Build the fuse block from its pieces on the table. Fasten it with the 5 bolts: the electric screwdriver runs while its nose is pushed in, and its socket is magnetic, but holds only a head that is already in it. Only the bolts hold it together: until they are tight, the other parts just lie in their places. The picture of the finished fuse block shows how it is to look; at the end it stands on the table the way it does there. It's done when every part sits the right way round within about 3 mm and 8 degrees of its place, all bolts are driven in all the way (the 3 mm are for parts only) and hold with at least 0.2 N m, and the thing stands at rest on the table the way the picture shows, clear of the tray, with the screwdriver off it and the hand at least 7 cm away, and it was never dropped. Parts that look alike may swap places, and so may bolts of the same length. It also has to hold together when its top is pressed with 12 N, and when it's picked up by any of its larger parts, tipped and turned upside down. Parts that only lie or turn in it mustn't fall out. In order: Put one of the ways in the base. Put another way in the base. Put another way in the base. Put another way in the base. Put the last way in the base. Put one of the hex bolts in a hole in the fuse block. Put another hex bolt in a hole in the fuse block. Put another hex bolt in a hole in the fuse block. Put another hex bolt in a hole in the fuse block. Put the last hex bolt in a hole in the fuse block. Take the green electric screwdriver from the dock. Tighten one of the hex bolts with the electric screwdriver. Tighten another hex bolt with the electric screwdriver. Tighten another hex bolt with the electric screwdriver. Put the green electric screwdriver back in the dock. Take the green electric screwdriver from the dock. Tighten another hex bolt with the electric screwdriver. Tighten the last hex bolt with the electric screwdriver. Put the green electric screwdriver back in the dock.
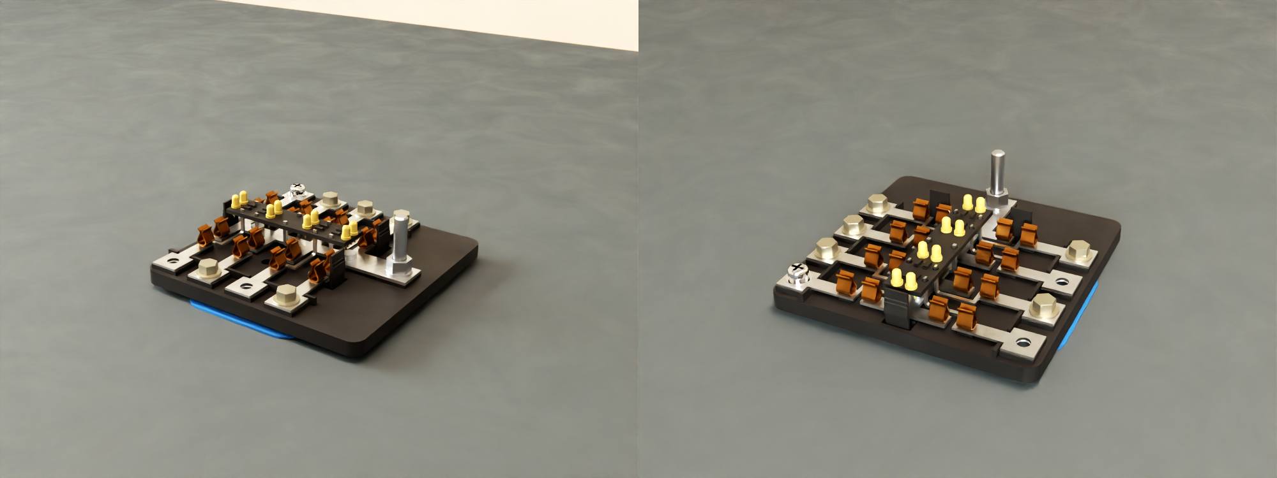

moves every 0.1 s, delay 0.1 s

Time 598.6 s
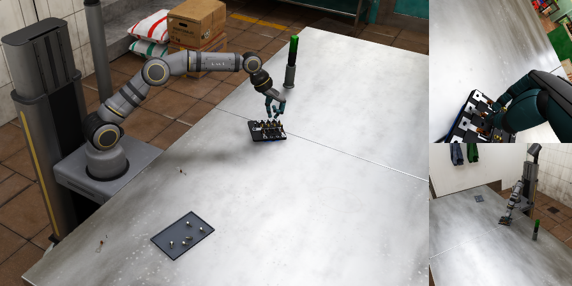C538 R552726581489599490599510488000t513530604i514549606m505536562e452679572

R500507499500500497500
R499510500499499497500
R499511500499499496500
R499511500499499496500
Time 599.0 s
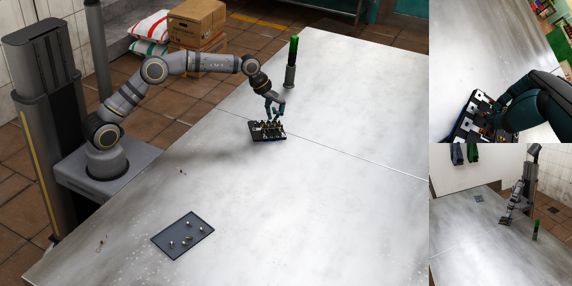C538 R552729581493599489599506489000t513530604i514549606m505536562e451678573

R499510499500500496500
hold
hold
hold
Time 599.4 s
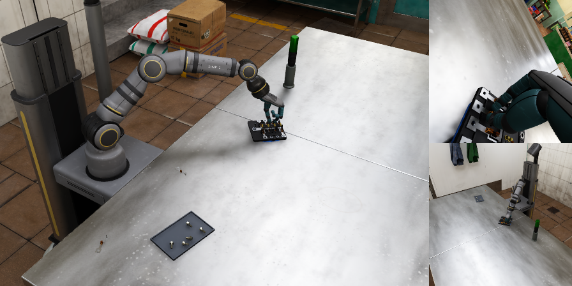C538 R552731581496599489599503489000t513530604i514549606m505536562e449677574

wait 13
R500500500
hold
hold
R500500499
hold
hold
hold
hold
hold
